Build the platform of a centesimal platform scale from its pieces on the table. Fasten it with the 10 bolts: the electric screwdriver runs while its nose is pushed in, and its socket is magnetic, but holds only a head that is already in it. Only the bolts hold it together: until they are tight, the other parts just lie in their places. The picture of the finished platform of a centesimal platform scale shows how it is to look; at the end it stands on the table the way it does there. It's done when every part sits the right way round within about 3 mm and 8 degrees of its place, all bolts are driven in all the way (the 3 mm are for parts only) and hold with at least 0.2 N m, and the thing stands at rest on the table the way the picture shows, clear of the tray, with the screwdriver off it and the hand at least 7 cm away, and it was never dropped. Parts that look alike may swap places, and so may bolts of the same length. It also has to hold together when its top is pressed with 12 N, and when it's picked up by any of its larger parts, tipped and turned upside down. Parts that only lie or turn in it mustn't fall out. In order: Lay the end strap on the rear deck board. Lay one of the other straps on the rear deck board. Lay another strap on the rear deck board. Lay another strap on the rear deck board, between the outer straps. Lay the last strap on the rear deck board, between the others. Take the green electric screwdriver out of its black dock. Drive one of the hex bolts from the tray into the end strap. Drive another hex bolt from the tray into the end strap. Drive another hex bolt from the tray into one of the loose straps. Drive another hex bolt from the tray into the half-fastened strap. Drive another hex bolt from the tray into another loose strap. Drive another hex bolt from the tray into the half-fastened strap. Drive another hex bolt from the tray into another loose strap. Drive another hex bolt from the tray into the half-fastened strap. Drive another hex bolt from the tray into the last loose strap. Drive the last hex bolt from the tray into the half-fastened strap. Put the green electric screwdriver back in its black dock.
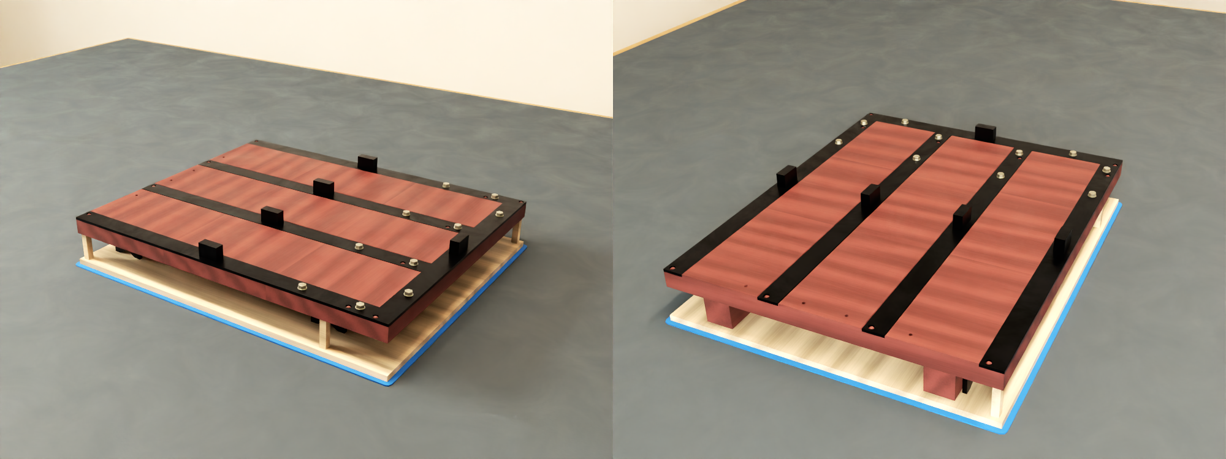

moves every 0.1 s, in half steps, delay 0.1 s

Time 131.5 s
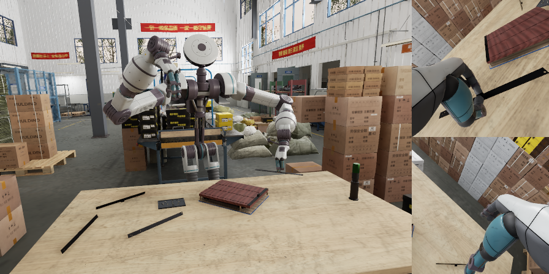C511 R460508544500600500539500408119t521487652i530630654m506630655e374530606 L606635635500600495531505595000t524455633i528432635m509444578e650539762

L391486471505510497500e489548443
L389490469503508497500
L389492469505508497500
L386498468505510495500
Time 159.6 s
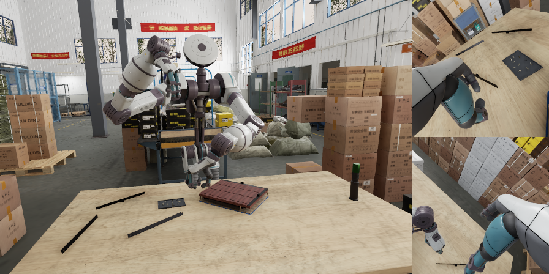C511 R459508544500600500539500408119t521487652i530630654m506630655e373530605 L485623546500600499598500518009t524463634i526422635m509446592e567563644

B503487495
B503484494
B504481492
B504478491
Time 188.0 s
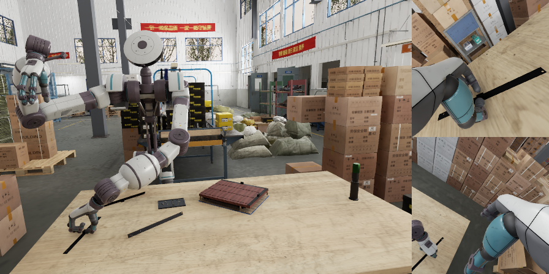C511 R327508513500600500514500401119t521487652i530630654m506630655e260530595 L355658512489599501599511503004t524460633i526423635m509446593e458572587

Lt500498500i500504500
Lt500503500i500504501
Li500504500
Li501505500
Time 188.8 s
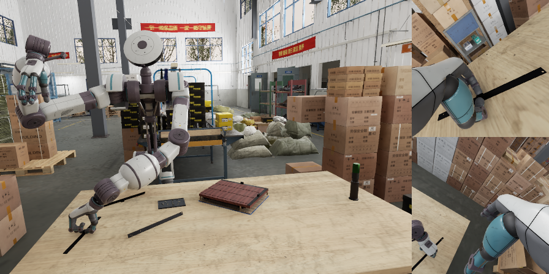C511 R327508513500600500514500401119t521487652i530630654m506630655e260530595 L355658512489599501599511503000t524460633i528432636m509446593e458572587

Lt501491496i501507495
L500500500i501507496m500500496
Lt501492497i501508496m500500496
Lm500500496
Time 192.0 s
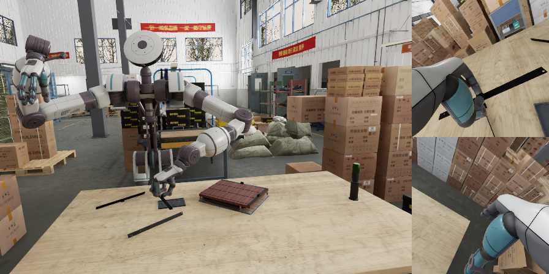C511 R327508513500600499514499401119t521487652i530630654m506630655e260530595 L442631543485598489581519555000t524456633i528433635m509444579e550553634

L608500540499480502500
L608500540498480501500
L610502542498480501500
L612500541499480502500
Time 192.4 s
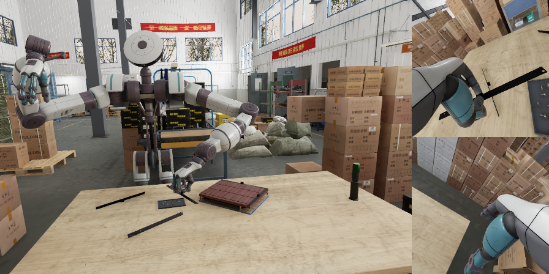C511 R327508513500600500514499401119t521487652i530630654m506630655e260530595 L465631551486598485572521566000t524456633i528433635m509444579e562545653

L612502541499478502500
L610506540498478501500
L608510540498478501500
L607512538498478501500
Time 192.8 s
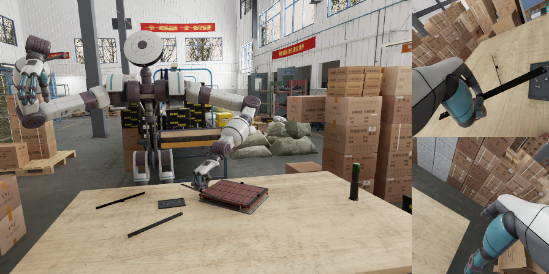C511 R327508513500600500514500401119t521487652i530630654m506630655e260530595 L489632560487597481560523577000t524456633i528433635m509444579e569535671

L601520538498478501500
L590528534498480501500
L571534527498484501500
L550534516498488501500
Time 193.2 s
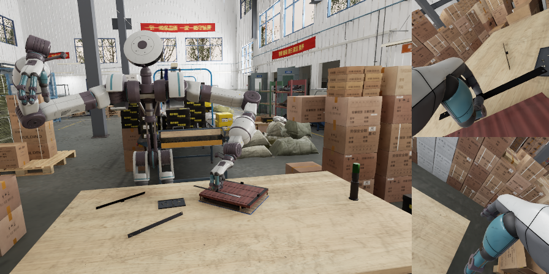C511 R327508513500600500514499401119t521487652i530630654m506630655e260530595 L509636567489597478548525584000t524456633i528433635m509444579e572527683

L529530509
L513522503
L506510498499500498500
hold
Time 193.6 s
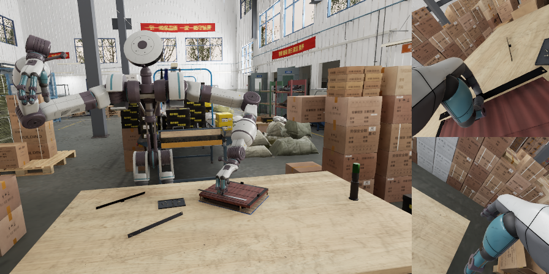C511 R327508513500600500514500401119t521487652i530630654m506630655e260530595 L515642569489597477544525586000t524456633i528433635m509444579e571529686

L500500500
hold
hold
hold
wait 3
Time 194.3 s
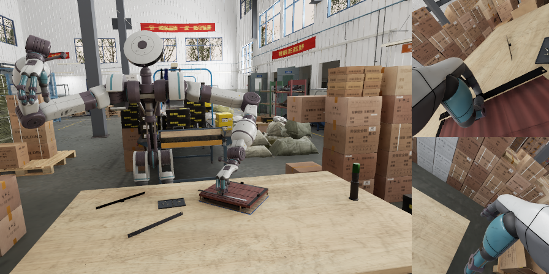C511 R327508513500600500514500401119t521487652i530630654m506630655e260530595 L515642569490597477544525586000t524456633i528433635m509444579e571529686

hold
hold
Li501507496
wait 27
L500504500502500499500
L500512500504502499500
L500516500504504499500
L501514498
L502512499502500499500
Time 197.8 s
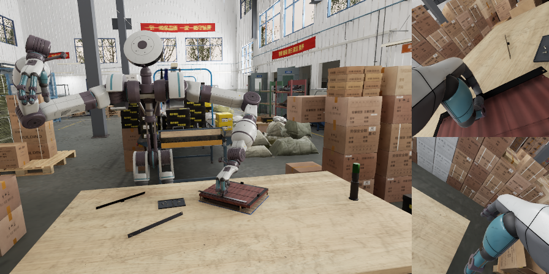C511 R327508513500600500514500401119t521487652i530630654m506630655e260530595 L515644569490597479546523586000t524456633i528433635m509444579e571529683

L501512502
L501508502
hold
L500502500
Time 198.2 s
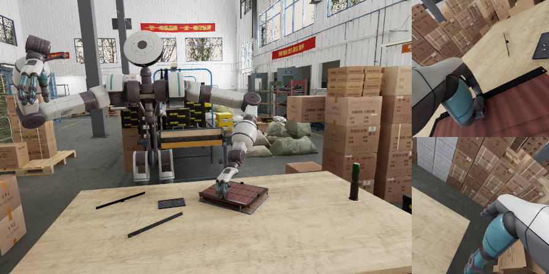C511 R327508513500600500514500401119t521487652i530630654m506630655e260530595 L515647569490597480546523586000t524456633i528433635m509444579e571530682

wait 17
Lt502492496
hold
hold
hold
hold
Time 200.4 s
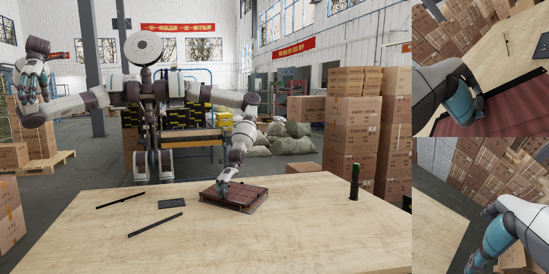C511 R327508513500600500514500401119t521487652i530630654m506630655e260530595 L515647569490597480546522586000t524456632i528433635m509444579e571530682

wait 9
L501502502
L503502503
hold
L505500503
L505502505500498500500
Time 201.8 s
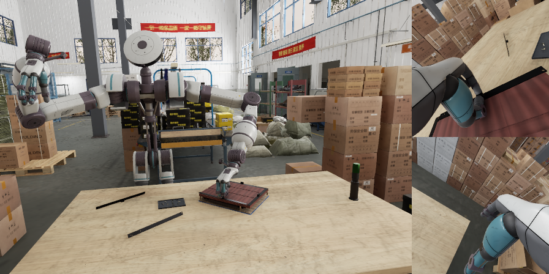C511 R327508513500600500514500401119t521487652i530630654m506630655e260530595 L515647569490597480546522586000t524456632i528433635m509444579e571529683

L505502505
L503502505t501492497
L505502503
L506502500
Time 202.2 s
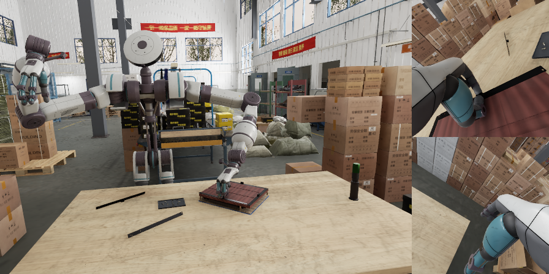C511 R327508513500600500514500401119t521487652i530630654m506630655e260530595 L516647570490597480545523586000t524455632i527431635m509444579e571530684

L508502498
L508502498501500498500
L504504499507500494500
L499504498511500493500i502510496
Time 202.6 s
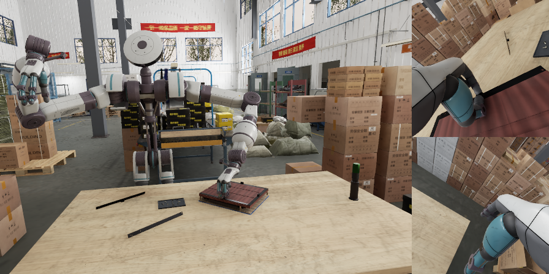C511 R327508513500600500514500401119t521487652i530630654m506630655e260530595 L517647569491598480545521587000t524454632i527431635m509444579e571529683

L499502498511500493500
L499502498509500496500i502510495
L499502498507500496500t501493497
L499502498505500497500
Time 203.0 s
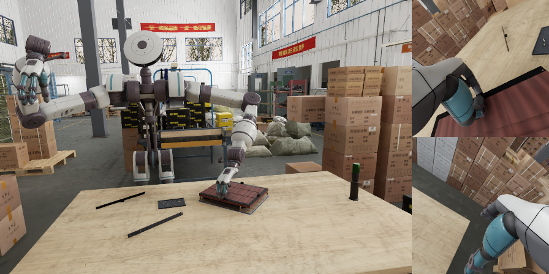C511 R327508513500600500514500401119t521487652i530630654m506630655e260530595 L516647569495599487546514588000t524454632i528432636m509444579e571530681

L498502501
hold
L500502500i502510495
Lt501492496
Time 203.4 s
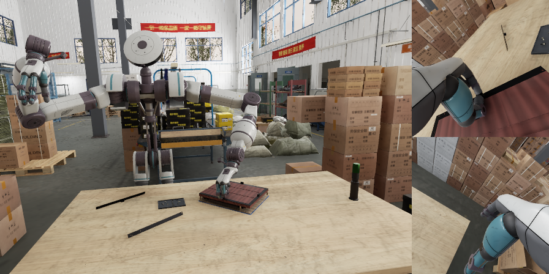C511 R327508513500600500514500401119t521487652i530630654m506630655e260530595 L516647569497599489546511588000t524455633i528433636m509444579e571530681

hold
Li501509495
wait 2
Lt501492497
Lt501496499i501504498
Lt501500500i501500500
Lt500501500i500499500
hold
Lt499502500i499498500
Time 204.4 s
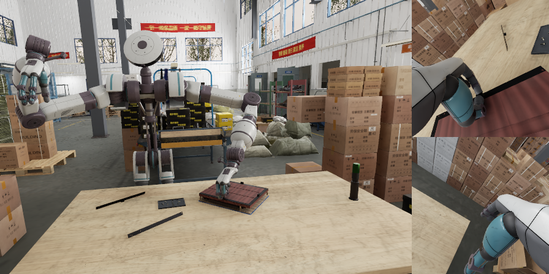C511 R327508513500600500514500401119t521487652i530630654m506630655e260530595 L516647569497599489546511588000t524455633i528432636m509444579e571530681

Lt500503500i500497500
Lt500506500i499493500m500500501
Lt500511502i498489500m500501507
Lt500511502m500502509
Lt500509501i499495500m500502509
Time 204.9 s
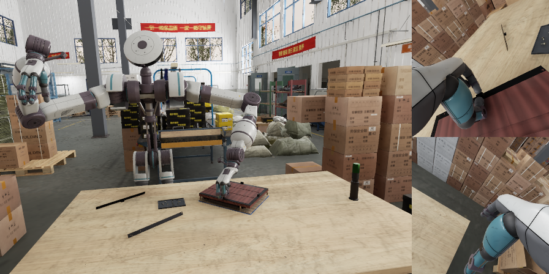C511 R327508513500600500514500401119t521487652i530630654m506630655e260530595 L516647569497599489546511588005t524460632i527426636m509444580e571530681

Lt501507501m500500507
Lm500500505
Li500501500
Lt500502501m500500502
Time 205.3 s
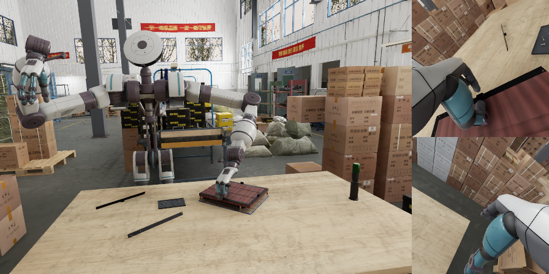C511 R327508513500600500514500401119t521487652i530630654m506630655e260530595 L516647569497599489546511588014t524468633i526421636m509446591e571530681

Lt500501501
hold
Lt500500501
hold
Lt500499500
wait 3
L501498498t500499501
L501492498
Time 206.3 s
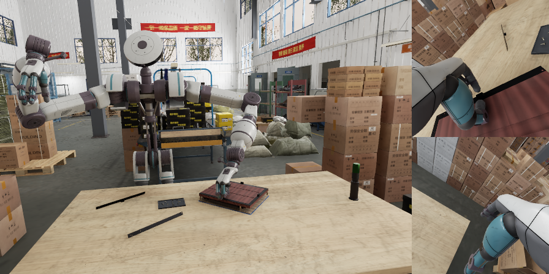C511 R327508513500600500514500401119t521487652i530630654m506630655e260530595 L516647569497599489546511588012t524466633i526421636m509446593e571530681

L502484499
L500478500t500498500
L500476500t500498500
L498478501t500497500
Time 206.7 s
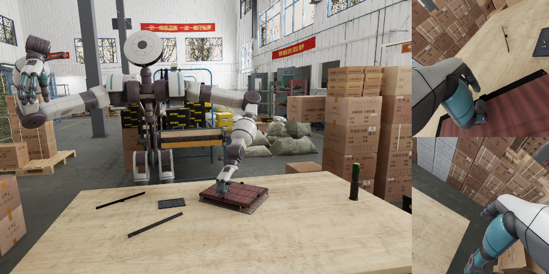C511 R327508513500600500514500401119t521487652i530630654m506630655e260530594 L517644569497599489546511588011t524465634i526421636m509446593e571528681

L498482501
L498488501
L500494500
L500498500
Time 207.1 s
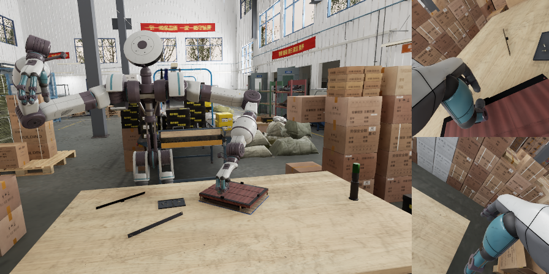C511 R327508513500600500514500401119t521487652i530630654m506630655e260530595 L516640569497599489546511588008t524462634i526421636m509446593e572526683

hold
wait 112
L498490499
L495476497
L482464488500508500500
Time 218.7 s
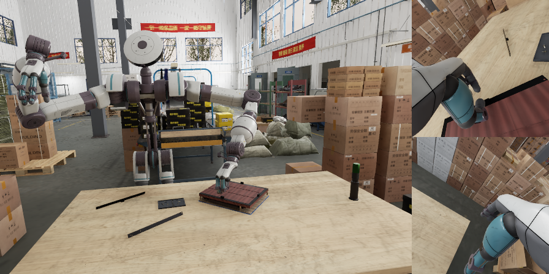C511 R327508513500600500514500401119t521487652i530630654m506630655e260530595 L516639569497599489546511588008t524462634i526421636m509446593e572526683

L463458477502522499500
L443460465502536499500t500503500i500496500
L429468457504548499500t500505500i500495500
L417478451504556499500
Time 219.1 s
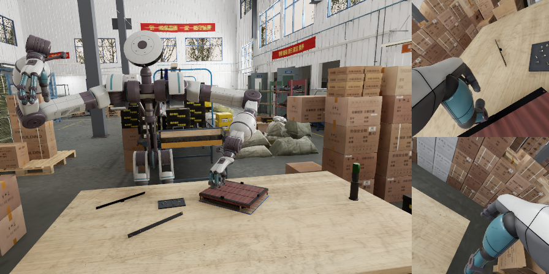C511 R327508513500600499514499401119t521487652i530630654m506630655e260530595 L509631565496599490558510581009t524463634i526421636m509446593e572525679

L405484446504562499500
L398490442504564499500
L396496442503564497500
L398500442503564497500
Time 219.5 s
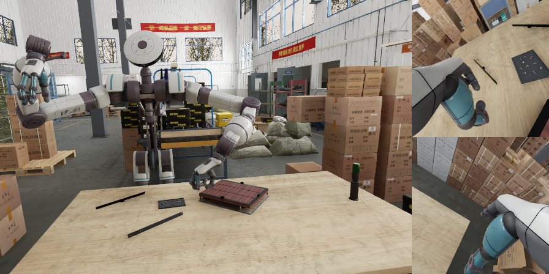C511 R327508513500600500514500401119t521487652i530630654m506630655e260530594 L487628553494600495590508543015t524467634i526417636m509446593e567536660

L398504442503564497500e430550367
L397506440501564496500
L398510442501564496500
L397518446503564495500e394532364
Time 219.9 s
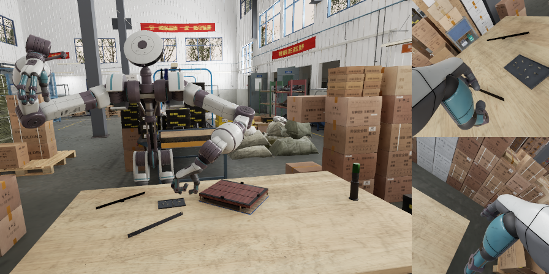C511 R327508513500600500514500401119t521487652i530630654m506630655e260530595 L466628540494600498600506497016t524467634i526417636m509446593e553547633

L397522444500564494500
L399526444498564494500
L402538449498564494500e362516385
L411546453498560494500
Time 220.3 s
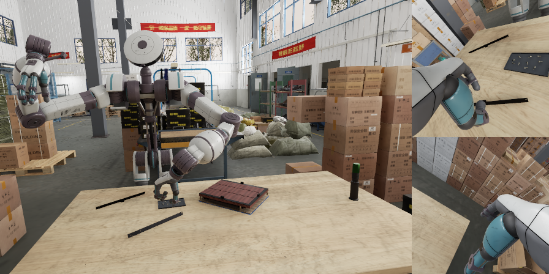C511 R327508513500600500514500401119t521487652i530630654m506630655e260530595 L445633529496600501587504452016t524467634i526417636m509446593e528554606

L431554464498550494500
L455558477498536494500
L478550487498518494500
L493536496
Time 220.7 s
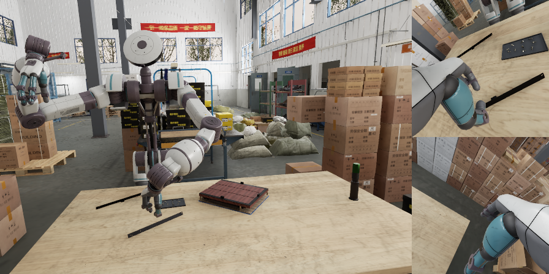C511 R327508513500600500514500401119t521487652i530630654m506630655e260530595 L431644523499600502567502426016t524467634i526417636m509446593e502557590

L500520500
hold
hold
hold
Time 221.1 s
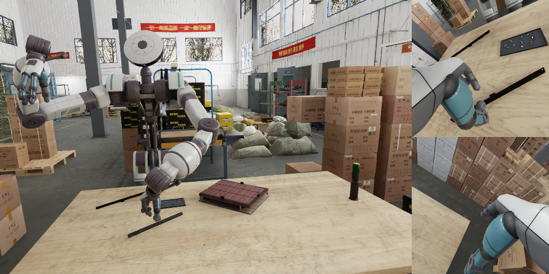C511 R327508513500600500514500401119t521487652i530630654m506630655e260530595 L431647522500600501567501426016t524467634i526417636m509446593e498559589

hold
hold
hold
hold
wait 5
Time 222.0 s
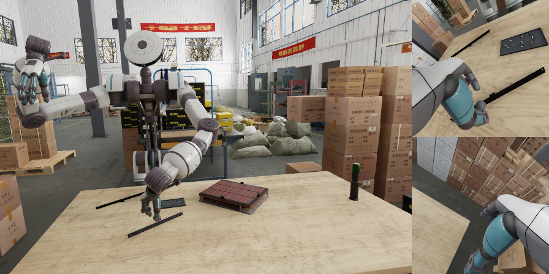C511 R327508513500600500514500401119t521487652i530630654m506630655e260530595 L431648522500600501567500426016t524467634i526417636m509446593e498559589

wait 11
L500502500
L500514500e498500499
L500528500
L500532500499500502500
L498528501
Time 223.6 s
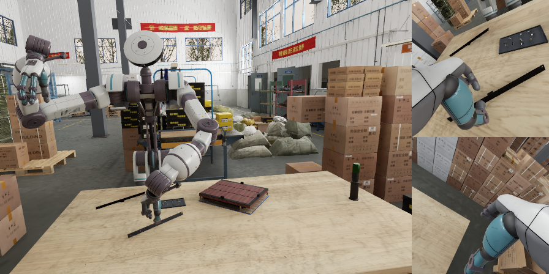C511 R327508513500600500514500401119t521487652i530630654m506630655e260530595 L431652522500600501567501426016t524467634i526417636m509446593e497560589

L500524500
L498524501
L498520499
L499514496
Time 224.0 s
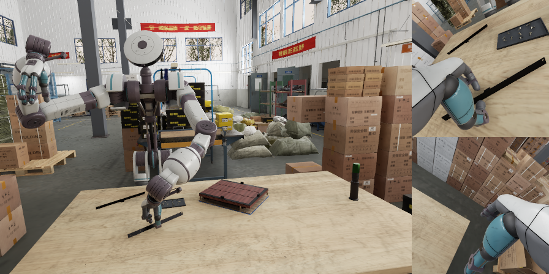C511 R327508513500600500514500401119t521487652i530630654m506630655e260530595 L431657522499600500567501426016t524467634i526417636m509446593e495563589

L505506495
L507502494
L508500492
L506500492
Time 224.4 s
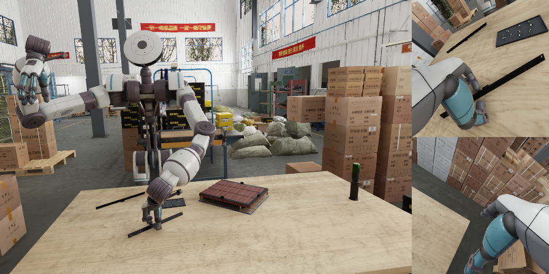C511 R327508513500600500514500401119t521487652i530630654m506630655e260530595 L432658521499600500567501426016t524467634i526417636m509446593e494563589

L506500492
L506500492
L506500492
L506500492
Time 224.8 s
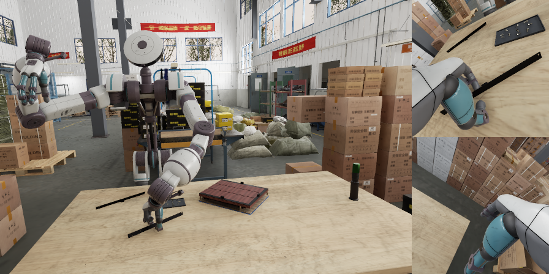C511 R327508513500600500514500401119t521487652i530630654m506630655e260530595 L433658519499600500567501426016t524467634i526417636m509446593e492563589

L506500492
L508500492
L509502494
L507500494
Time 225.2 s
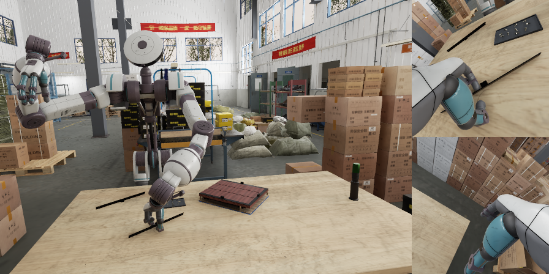C511 R327508513500600500514500401119t521487652i530630654m506630655e260530595 L435658518499600500567501426016t524467634i526417636m509446593e491563588

L503492495
L501482496
L499468498e515480494
L500458500
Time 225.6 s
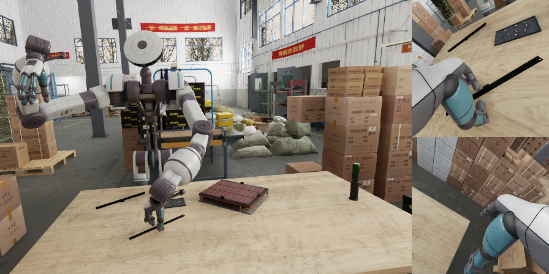C511 R327508513500600500514500401119t521487652i530630654m506630655e260530595 L435656517499600500567501426016t524467634i526417636m509446593e491562587

L500458500
L499470502
L501484502
hold
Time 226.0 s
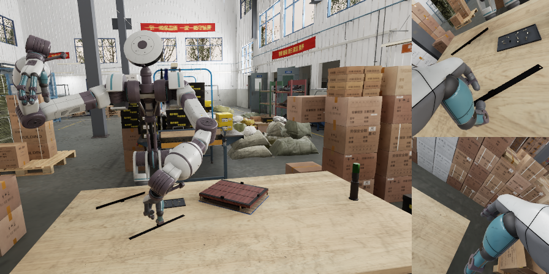C511 R327508513500600500514500401119t521487652i530630654m506630655e260530595 L435648517499600500567500426016t524467634i526417636m509446593e496558587

hold
L498500501
hold
hold
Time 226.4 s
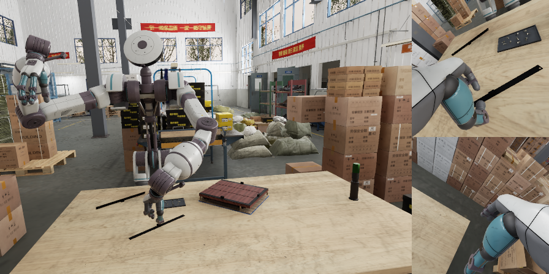C511 R327508513500600500514500401119t521487652i530630654m506630655e260530595 L435648517499600500567501426016t524467634i526417636m509446593e496558587

hold
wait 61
L500492500
L500478500
L501456502502500499500
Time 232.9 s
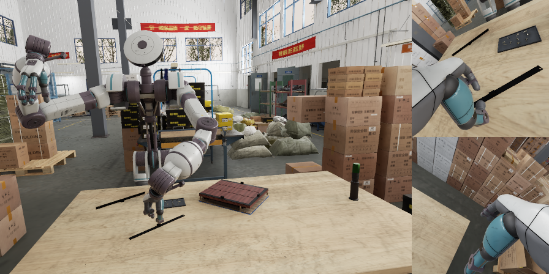C511 R327508513500600500514500401119t521487652i530630654m506630655e260530595 L435647517499600500567501426016t524467634i526417636m509446593e497557587

L502434506502498501500t500499500i500501500
L505446517507494504500t500496500i500504500e535482507
L506484531513486509500t500498499i500502499
L505530534515486509500t500496498i500504498m500500498
